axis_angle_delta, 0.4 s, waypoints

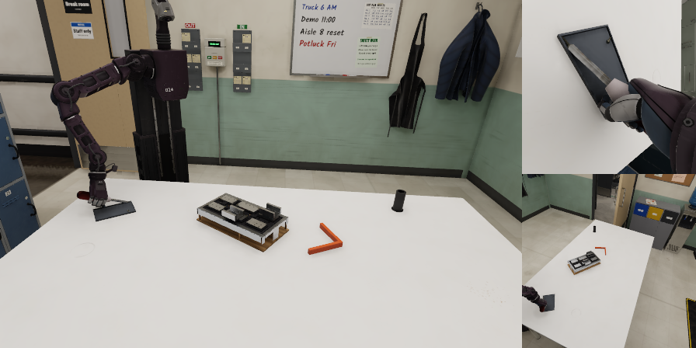R 272 -461 14, -32 -32 -89, 94 -3 -33, 0, tips 30 53 87, 16 29 60, 5 28 60, -7 24 57, -18 24 54. Base. Camera 1539 -703 671, -68 61 -41, 66 75 2

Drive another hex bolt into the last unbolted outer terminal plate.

position: -0.3 0.0 0.1; rotation: 0.00 0.74 -0.68 1.9; thumb: -0.1 0.2 -0.1; index: 0.1 0.9 -1.6; middle: 0.0 1.1 -1.0; ring: -0.1 1.1 -1.2; little: -0.1 1.1 -1.5
base: 0.0 0.0 0.0
